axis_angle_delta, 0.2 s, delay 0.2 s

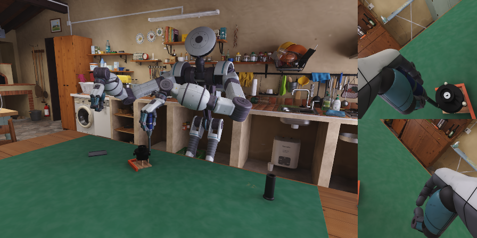R 825 -336 305, 0 0 -100, 91 42 0, 0, tips 24 46 134, 27 71 136, 8 54 93. L 754 -19 237, 2 0 -100, -99 14 -2, 26, tips 21 -34 153, 34 -79 154, 9 -82 154. Base. Camera 1669 665 531, -86 -46 -21, -48 88 2

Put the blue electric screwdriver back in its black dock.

right position: 0.0 0.0 0.0; thumb: 0.0 0.0 0.0; index: 0.0 0.0 0.0; middle: 0.0 0.0 0.0
left position: 0.0 0.1 1.4; gripper: 1.1; thumb: 0.2 -2.7 -0.8; index: -0.2 1.1 -0.3; middle: 0.0 1.5 -0.5
base: 0.0 0.0 0.0
